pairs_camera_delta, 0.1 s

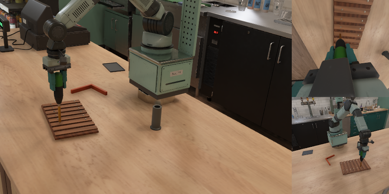R -347 -44 1377, -6 91 41, 77 -23 60, 36. Camera 736, 6 -91 -41

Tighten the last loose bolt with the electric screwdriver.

position x=+0 y=+2 z=+1 rotation rx=-0.2 ry=+0.0 rz=+0.1 grip=-10
